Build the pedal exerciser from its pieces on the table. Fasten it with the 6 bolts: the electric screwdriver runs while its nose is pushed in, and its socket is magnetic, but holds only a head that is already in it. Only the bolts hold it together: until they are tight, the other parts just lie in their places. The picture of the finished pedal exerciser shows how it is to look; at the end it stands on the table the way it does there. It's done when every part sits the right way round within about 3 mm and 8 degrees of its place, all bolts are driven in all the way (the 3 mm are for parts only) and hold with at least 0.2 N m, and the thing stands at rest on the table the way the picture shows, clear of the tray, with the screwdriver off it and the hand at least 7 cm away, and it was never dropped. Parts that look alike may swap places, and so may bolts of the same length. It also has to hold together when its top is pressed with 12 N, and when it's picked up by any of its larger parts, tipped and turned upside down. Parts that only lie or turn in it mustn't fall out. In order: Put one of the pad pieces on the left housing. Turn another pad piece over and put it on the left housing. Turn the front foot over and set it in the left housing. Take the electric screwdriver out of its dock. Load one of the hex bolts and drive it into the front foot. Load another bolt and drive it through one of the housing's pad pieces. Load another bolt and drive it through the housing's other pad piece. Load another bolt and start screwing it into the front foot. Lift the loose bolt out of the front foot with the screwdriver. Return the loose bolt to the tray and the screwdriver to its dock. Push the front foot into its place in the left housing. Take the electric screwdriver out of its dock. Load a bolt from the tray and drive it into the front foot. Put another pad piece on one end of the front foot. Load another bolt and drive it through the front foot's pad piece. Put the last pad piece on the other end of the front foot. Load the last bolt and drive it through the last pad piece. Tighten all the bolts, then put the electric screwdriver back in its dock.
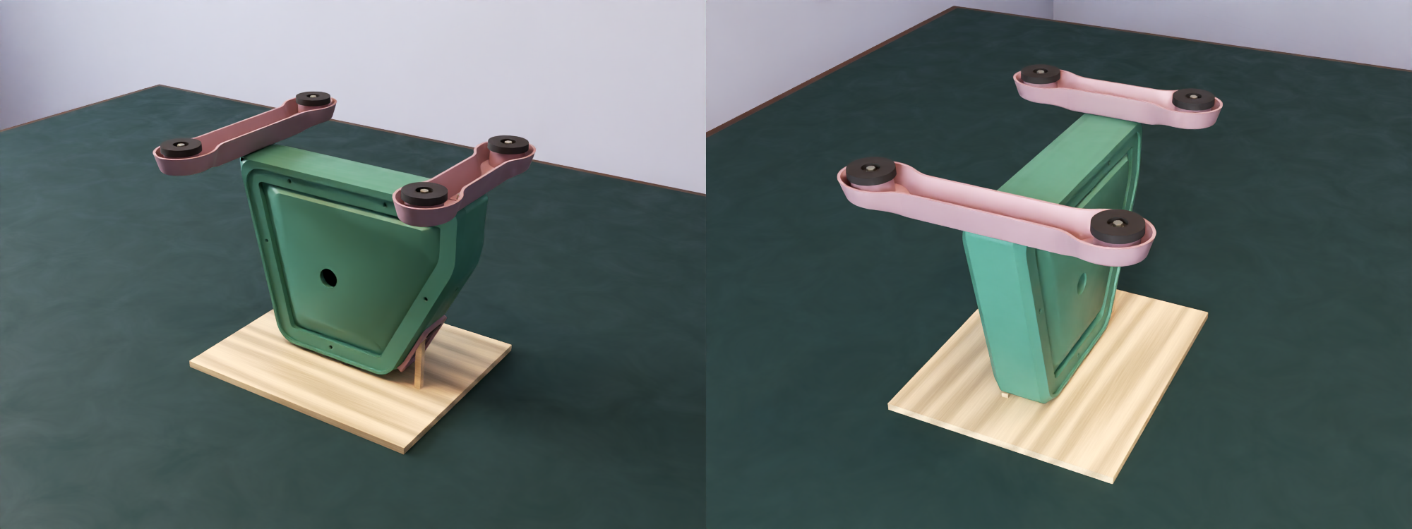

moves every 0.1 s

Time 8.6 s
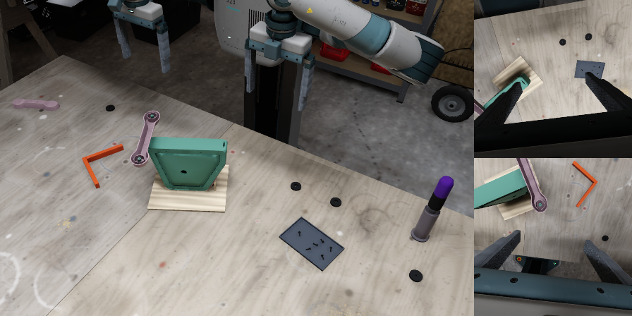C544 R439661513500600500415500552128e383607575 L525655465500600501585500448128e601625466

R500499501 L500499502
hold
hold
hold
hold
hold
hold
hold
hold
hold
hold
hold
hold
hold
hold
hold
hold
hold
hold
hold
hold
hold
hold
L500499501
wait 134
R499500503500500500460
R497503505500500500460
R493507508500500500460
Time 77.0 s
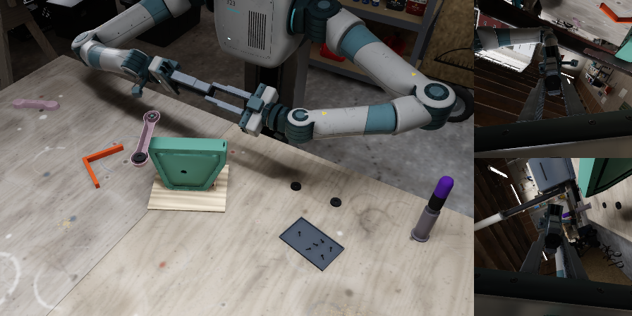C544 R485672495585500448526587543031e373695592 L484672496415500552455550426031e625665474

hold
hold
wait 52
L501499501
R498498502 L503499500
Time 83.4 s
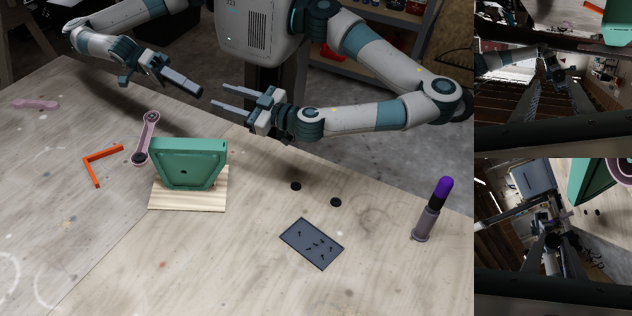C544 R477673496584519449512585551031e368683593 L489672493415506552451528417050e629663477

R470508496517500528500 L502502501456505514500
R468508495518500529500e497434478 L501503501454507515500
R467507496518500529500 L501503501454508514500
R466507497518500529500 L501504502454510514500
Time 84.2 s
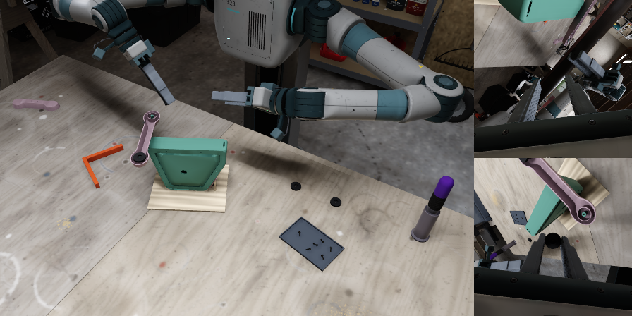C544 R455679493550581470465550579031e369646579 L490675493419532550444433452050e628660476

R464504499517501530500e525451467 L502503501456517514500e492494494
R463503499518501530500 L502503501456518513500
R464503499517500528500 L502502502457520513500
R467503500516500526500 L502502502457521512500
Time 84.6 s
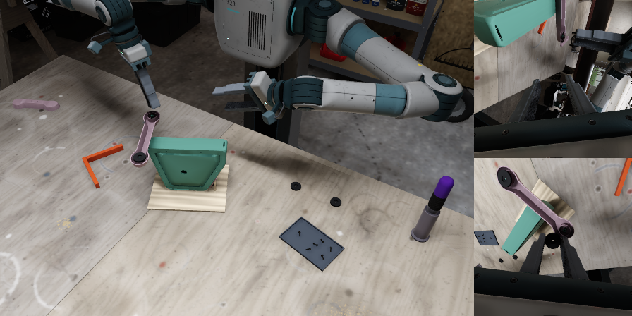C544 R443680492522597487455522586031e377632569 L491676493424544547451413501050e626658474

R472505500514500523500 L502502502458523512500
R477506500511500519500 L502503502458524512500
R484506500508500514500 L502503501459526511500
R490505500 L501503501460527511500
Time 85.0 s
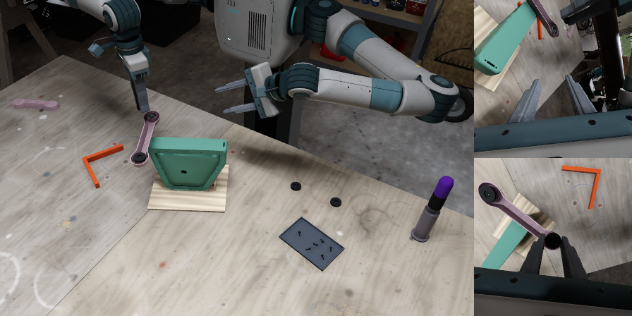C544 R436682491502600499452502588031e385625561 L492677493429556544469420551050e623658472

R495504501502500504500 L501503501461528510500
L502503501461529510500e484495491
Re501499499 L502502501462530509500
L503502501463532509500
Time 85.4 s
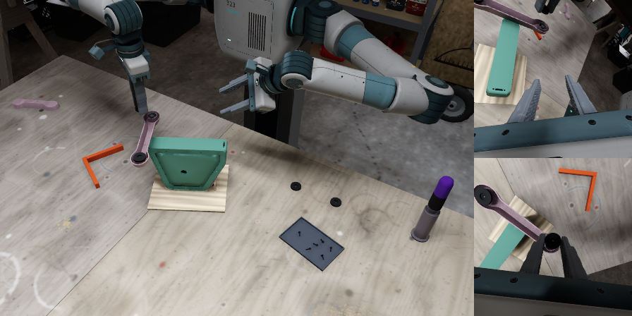C544 R436683491500600500452500588031e386625560 L492679493436566539498447585050e618656469

L503501501464533508500
L504503502465534508500
L504502501466535507500
L503502501467536506500
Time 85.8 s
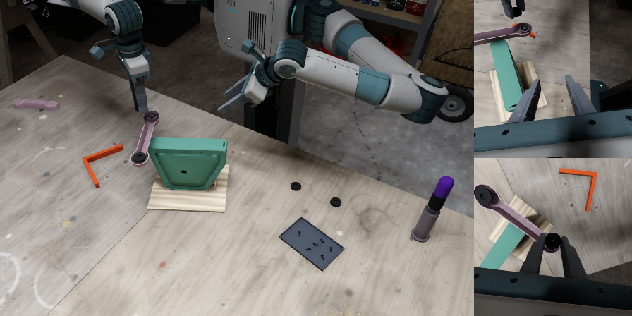C544 R436683491500600500452500588031e386624560 L494680493443574535530479593050e613654467

L503501501468538505500
L503502501469539505500
L503502501470540504500
L503502501471540504500
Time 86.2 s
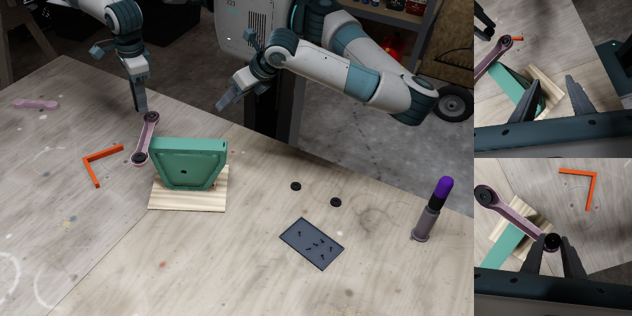C544 R436683491500600500452500588031e386624560 L495680493453583530570514570050e606653464

L504502501472541503500
L503502500473542502500
L503501500475542502500
L503501500476543501500e474494493
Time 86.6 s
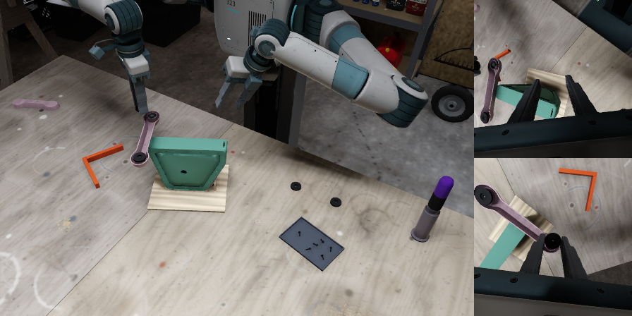C544 R436683491500600500452500588031e386624560 L496681492462589524590530532050e599652461

L503501501477544500500
L504501500478545499500
L504502500479545498500
L504501500480545498500
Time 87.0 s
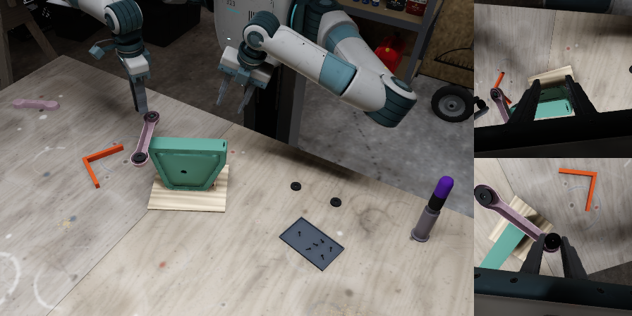C544 R436683491500600500452500588031e386624560 L497682492473595517591531473050e591651459

L504501500482546497500e474495495
L504501501483547496500
L504500501485547495500e476488497
L503501501486547495500e479481498
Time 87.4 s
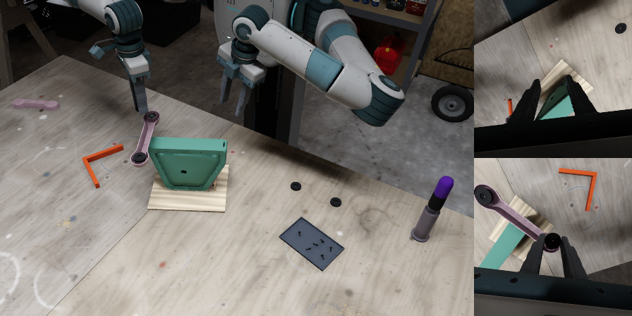C544 R436683491500600500452500588031e386623560 L498683492484598511566519427050e583649458

Re501504499 L503500500487547494500e484472500
L503498500488547493500e484472501
L504500500490544493500e486472502
L504499500492538493500e487478502
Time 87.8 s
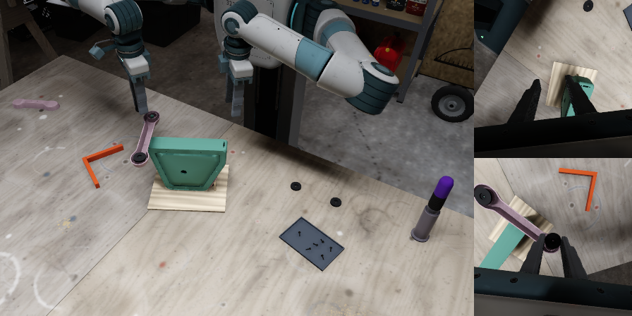C544 R436683491500600500452500588031e386624560 L499683492495600504523505403050e578640458

L503498500495531494500
L503499501496522496500
L502499501498515497500
hold
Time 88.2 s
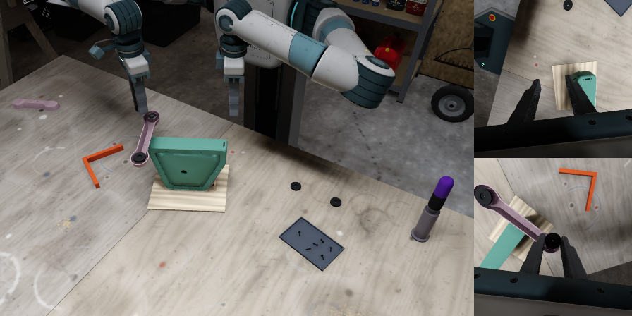C544 R436683491500600500452500588031e386624560 L500683491500600501499501400050e575636459

hold
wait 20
R501500502
R504502504
R509505506
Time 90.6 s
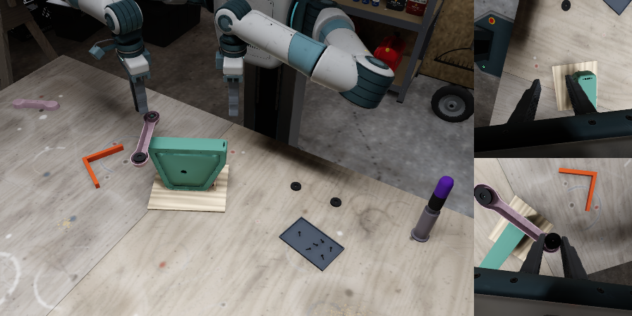C544 R436683492500600500452500588031e386624560 L500683491500600500497500400050e575636458

R514509508
R517513509
R516514509
R511513508
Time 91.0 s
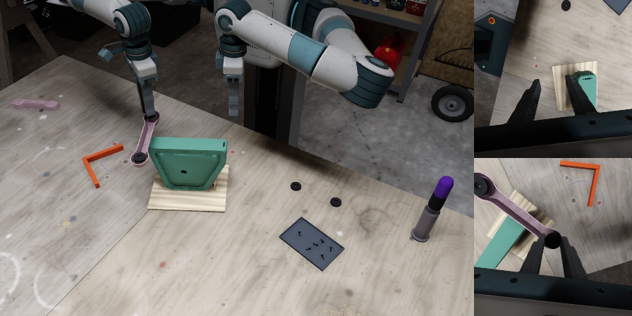C544 R440686493500600500452500588031e387626559 L500683491500600500497500400050e575636458

R506510506
R502507503
R501503502
hold
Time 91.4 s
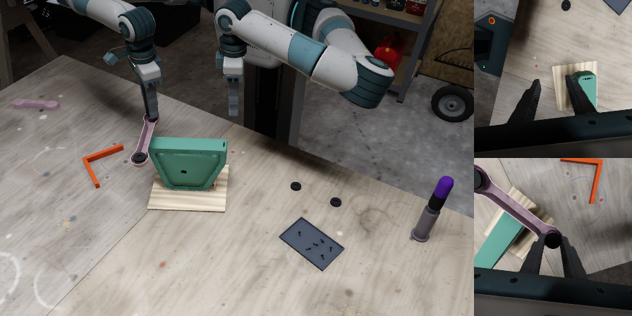C544 R442690495500600500452500588031e386627559 L500683491500600500497500400050e575636458

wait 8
R500499500
hold
hold
R500500500
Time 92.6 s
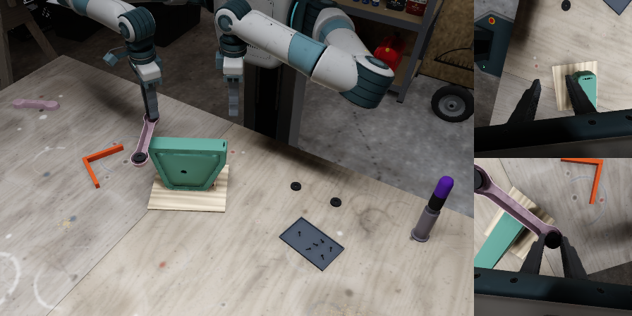C544 R442690494500600500452500588031e386627559 L500683491500600500497500400050e575636458

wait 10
R500500501
R499502501
R499503501
R499504501
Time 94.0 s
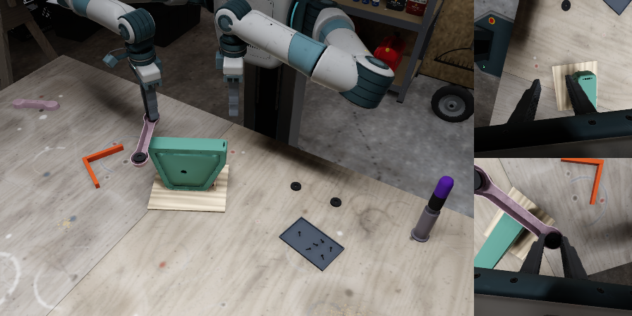C544 R442691494500600500452500588031e386628559 L500683491500600500497500400050e575636458

R499504501
R500504500
R500504500
R500499501
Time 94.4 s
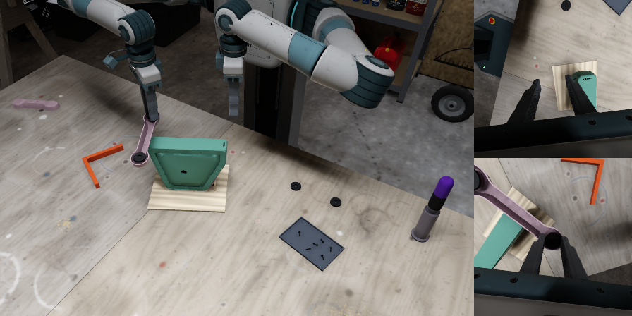C544 R441692494500600500452500588031e386628559 L500683492500600500497500400050e575636458

hold
hold
hold
hold
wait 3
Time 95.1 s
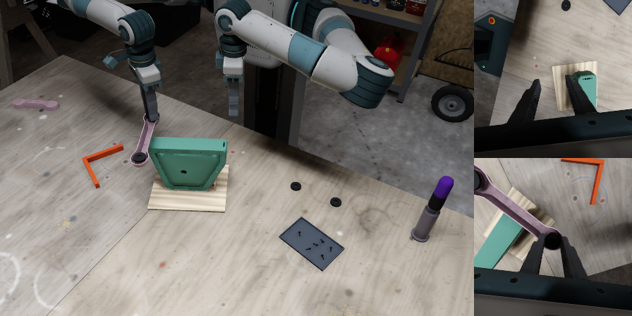C544 R441692494500600500452500588031e386628559 L500683491500600500497500400050e575636458

R501498501500500500515
R501498501500500500513
hold
hold
R500499501
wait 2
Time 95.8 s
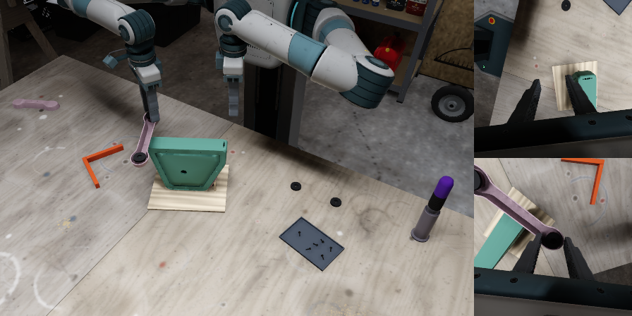C544 R442691494500600500452500588044e386628559 L500683491500600500497500400050e575636458

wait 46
R500498501
R500496502
R500491502
R499488502
R495486505
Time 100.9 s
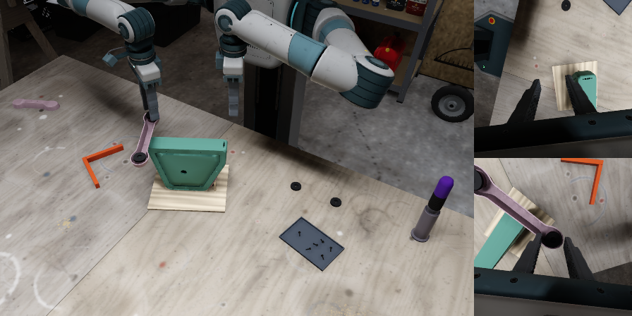C544 R441690494500600500452500588044e386627559 L500683491500600500497500400050e575636458

R489486508500501500512
R479490515500503501500
R469495521500505501500
R458503529500507500500
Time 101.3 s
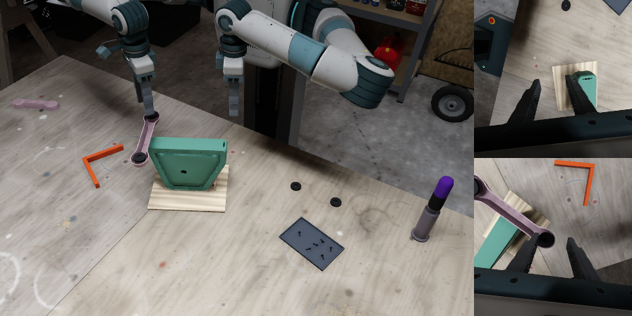C544 R438686497500600500453500589056e383626563 L500683491500600500497500400050e575636458

R449508534500508500500
R442512537500508500500e466512551
R439512538500508500500
R439514540500508500500
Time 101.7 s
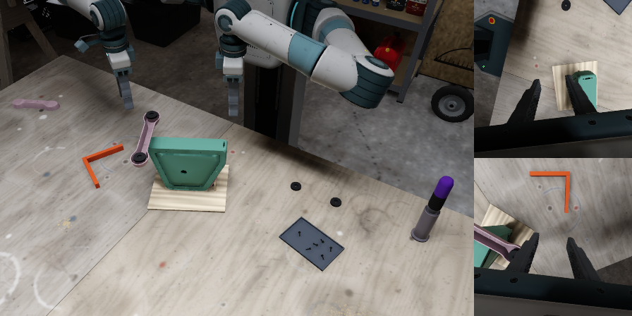C544 R419689508500600500462500592056e373629579 L500683491500600500497500400050e575636459

R441516541500509500500
R442519541500509500500
R443520539501509500500e480517553
R442521538501509501500
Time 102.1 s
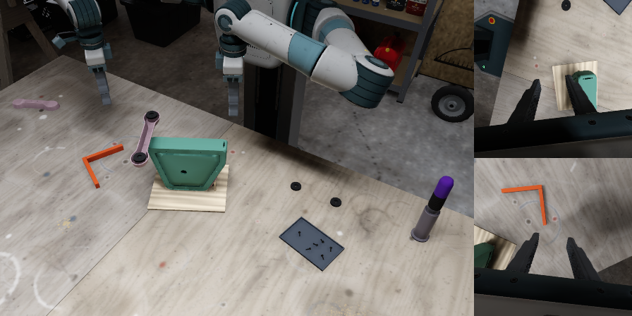C544 R401695520500600500471501596056e364635597 L500683492500600500497500400050e575636458

R442522537501509501500
R443522537500509501500
R445522537500509501500
R446521537500509500500e493514546
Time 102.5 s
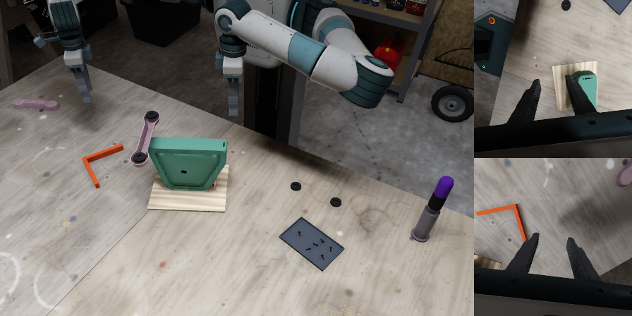C544 R385701530500600500479500598056e360640613 L500683492500600500497500400050e575636459

R445520537500509500500
R443521537500508500500
R442522537500508501500
R441523537500509501500
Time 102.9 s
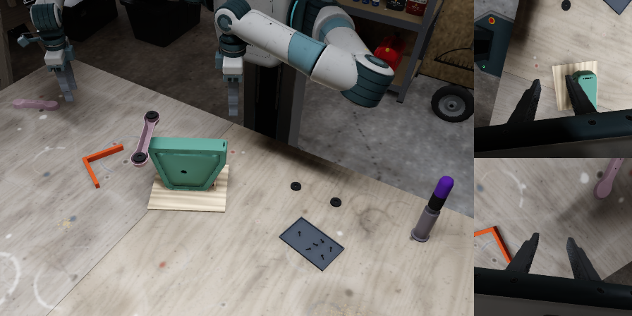C544 R367708541501600500488500599056e358645628 L500683492500600500497500400050e575636458

R441523538500509501500
R441524538500509501500
R442525537500509501500
R442524537500509501500
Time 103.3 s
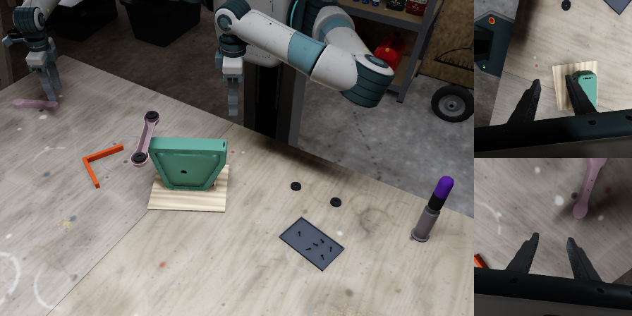C544 R346717554500600500499500600056e359649638 L500683492500600500497500400050e575636458

R444522536500508501500
R450521533500508501500
R458521528500507501500e501504508
R467521522
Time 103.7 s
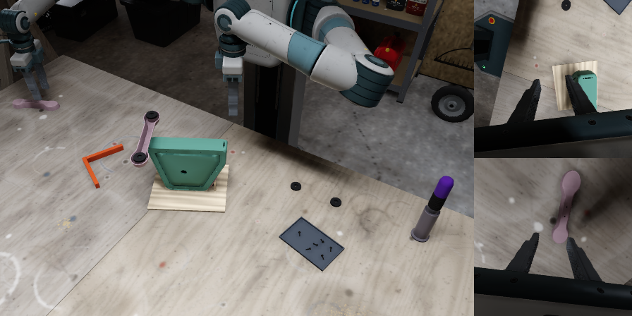C544 R329724564501600500508500600056e360652644 L500683492500600500497500400050e575636458

R476520517500504501500
R486516512
R493511507
R498506503
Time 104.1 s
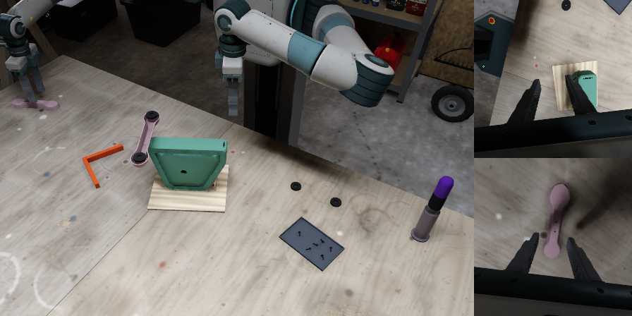C544 R323730568500600500511500599056e360653645 L500683492500600500497500400050e575636458

hold
hold
hold
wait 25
R502500501
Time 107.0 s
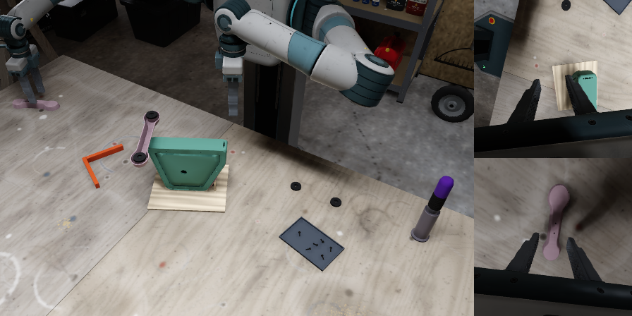C544 R323731569500600500511500599056e360653645 L500683492500600500497500400050e575636458

R503503501500499500500
R503505502
R503506502
R502506502500499500500
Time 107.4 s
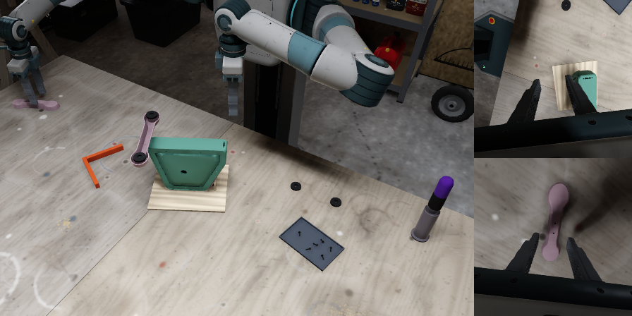C544 R323733569500600500511500599056e360653645 L500683492500600500497500400050e575636458

R502506502
R502506501500498501500
R502506501
R502506500
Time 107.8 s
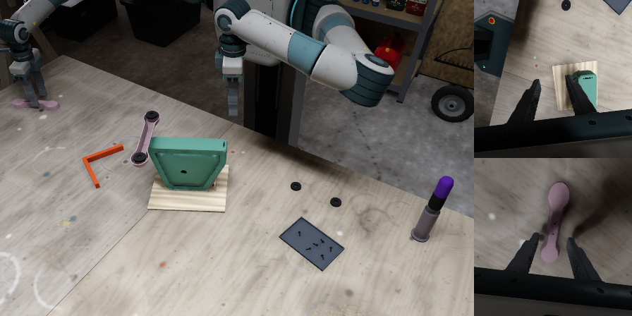C544 R323736569499600500509500600056e360654646 L500683492500600500497500400050e575636458

R501507500500500500500
R501507500
R501507500
R501506500
